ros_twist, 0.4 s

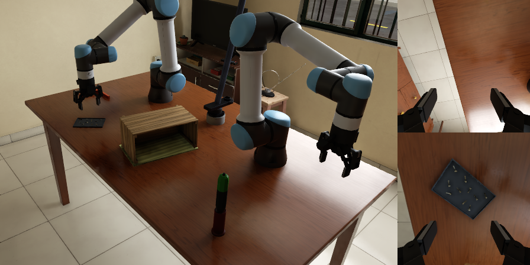R 545 -355 876, -1 0 -100, -100 0 1, 84. L 275 794 1021, -1 -1 -100, -21 -98 1, 84. Camera 1223 1163 1638, -60 -63 -49, -74 67 4

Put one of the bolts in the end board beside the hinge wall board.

right_twist: {linear: {x: 0.010, y: -0.009, z: -0.014}, angular: {x: -0.24, y: -0.02, z: 0.04}}
right_gripper: {position: 0.072}
left_twist: {linear: {x: 0.000, y: 0.000, z: 0.000}, angular: {x: 0.00, y: 0.00, z: 0.00}}
left_gripper: {position: 0.084}
